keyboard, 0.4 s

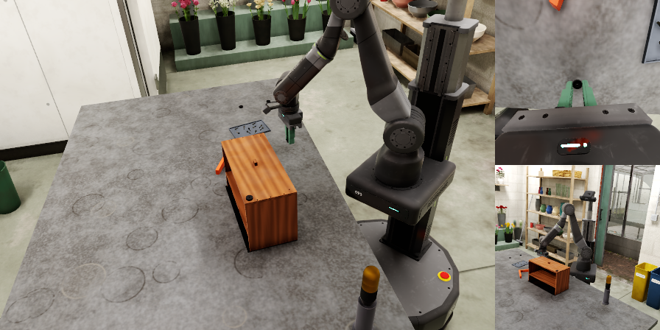R 92 831 1293, -1 100 2, -32 -2 95, 18. Base. Camera 867, -5 59 81, 100 8 0

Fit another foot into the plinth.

> a2 r60 s44 i7 q16 l3 x17
